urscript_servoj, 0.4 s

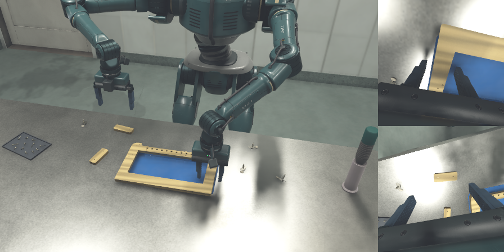R joints 90 69 -103 119 -97 78 -130, 382 -300 121, 0 0 -100, 0 100 0, 110. L joints 81 10 -110 55 95 -67 45, 563 82 20, 0 0 -100, 0 -100 0, 57. Torso joints 383. Base. Camera 1362 201 832, -77 -18 -61, -23 97 0
servoj([1.5625, 1.2121, -1.7986, 2.0720, -1.6873, 1.3645, -2.2689]) # right
rq_move(0) # right
servoj([1.4083, 0.1768, -1.9132, 0.9545, 1.6549, -1.1729, 0.7910]) # left
rq_move(122) # left
set_torso([0.383])
set_base([0.000, 0.000, 0.0000])

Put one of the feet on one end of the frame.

servoj([1.5622, 1.2124, -1.7984, 2.0715, -1.6863, 1.3642, -2.2685]) # right
servoj([1.4330, 0.1923, -1.9036, 0.9887, 1.6559, -1.1929, 0.8049]) # left
